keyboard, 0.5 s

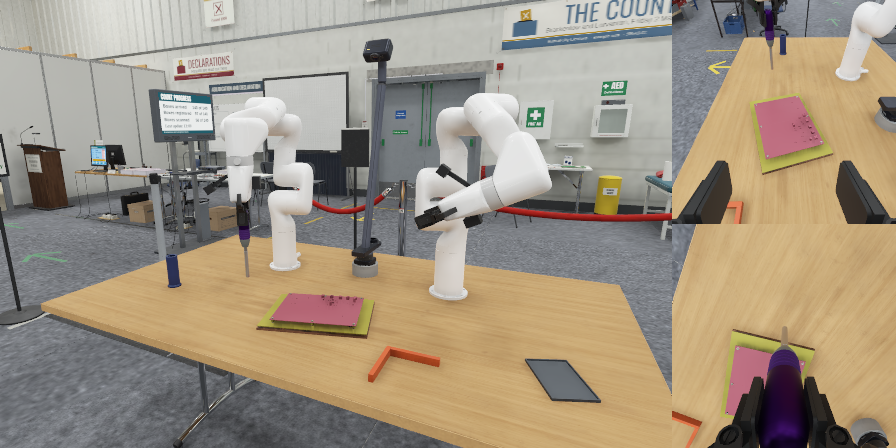R -278 247 1169, 0 100 -1, -7 1 100, 32. L 223 216 976, -81 43 40, 45 0 89, 80. Camera 547, 0 23 97, 100 1 0

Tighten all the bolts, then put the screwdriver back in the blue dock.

R> a97 r8 w62 e29 x31
